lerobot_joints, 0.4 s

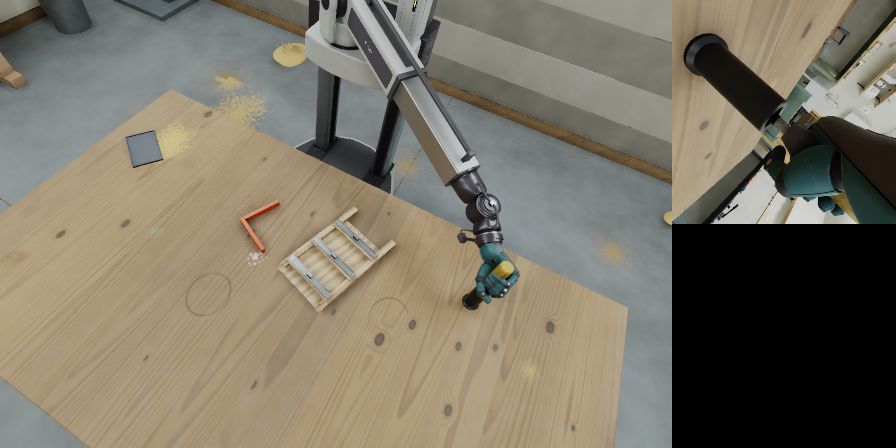R joints -57 76 282 -87 -22 -3, 644 719 147, 99 -5 -13, 2 97 -23, 0, tips 36 64 102, 19 32 73, 6 28 74, -8 26 68, -20 28 67. Torso joints 660. Base. Camera 1120 509 943, -50 -21 -84, -49 87 7
{"j1.pos": -57.5, "j2.pos": 75.9, "j3.pos": 281.8, "j4.pos": -87.2, "j5.pos": -22.4, "j6.pos": -3.2, "grip.pos": 0, "thumb_x.pos": 35.8, "thumb_y.pos": 63.8, "thumb_z.pos": 102.0, "index_x.pos": 19.1, "index_y.pos": 31.6, "index_z.pos": 73.5, "middle_x.pos": 5.6, "middle_y.pos": 28.5, "middle_z.pos": 73.9, "ring_x.pos": -8.4, "ring_y.pos": 26.1, "ring_z.pos": 68.3, "little_x.pos": -20.1, "little_y.pos": 27.6, "little_z.pos": 66.6, "t1.pos": 660.0, "forward.pos": 0.0, "left.pos": 0.0, "turn_left.pos": 0.0}

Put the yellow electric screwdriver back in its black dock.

{"j1.pos": -57.5, "j2.pos": 75.3, "j3.pos": 285.1, "j4.pos": -88.2, "j5.pos": -22.3, "j6.pos": -1.9, "grip.pos": 0, "thumb_x.pos": 33.7, "thumb_y.pos": 65.5, "thumb_z.pos": 101.3, "index_x.pos": 19.9, "index_y.pos": 31.3, "index_z.pos": 67.5, "middle_x.pos": 5.6, "middle_y.pos": 29.5, "middle_z.pos": 72.9, "ring_x.pos": -7.4, "ring_y.pos": 27.1, "ring_z.pos": 58.4, "little_x.pos": -17.1, "little_y.pos": 28.5, "little_z.pos": 52.5, "t1.pos": 660.1, "forward.pos": 0.0, "left.pos": 0.1, "turn_left.pos": 0.0}
